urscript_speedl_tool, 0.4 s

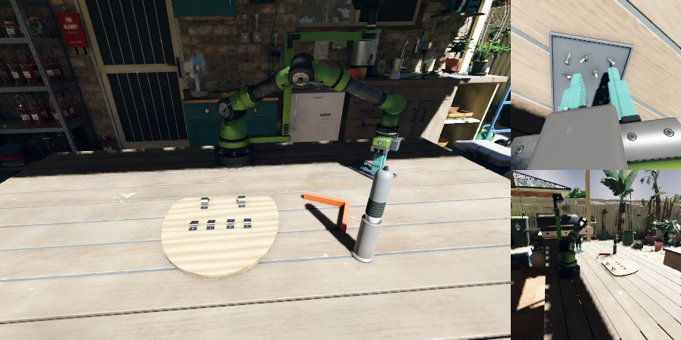R 429 390 744, 0 100 -1, -66 0 -75, 30. Camera 422, -1 47 88, 100 2 0

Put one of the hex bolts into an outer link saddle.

speedl(in_tool([0.003, 0.000, 0.004, 0.00, -0.02, 0.00]), a=5)
rq_move(195)
